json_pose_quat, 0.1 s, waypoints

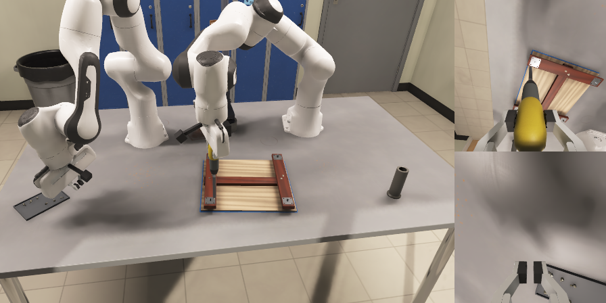R 436 -566 835, -8 27 -96, 75 -61 -24, 8. L 545 -130 1003, 0 3 -100, -98 -17 -1, 34. Camera 1417 -241 1576, -82 14 -55, 16 99 2
{"right": {"position": [0.436, -0.566, 0.835], "rotation": [0.140, -0.898, -0.417, -0.018], "gripper": 0.008}, "left": {"position": [0.545, -0.130, 1.003], "rotation": [0.012, -0.766, 0.642, 0.010], "gripper": 0.034}}

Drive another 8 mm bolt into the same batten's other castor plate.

{"right": {"position": [0.423, -0.648, 0.816], "rotation": [0.018, -0.946, -0.324, -0.005], "gripper": 0.009}, "left": {"position": [0.545, -0.131, 1.005], "rotation": [0.011, -0.767, 0.642, 0.009], "gripper": 0.000}}
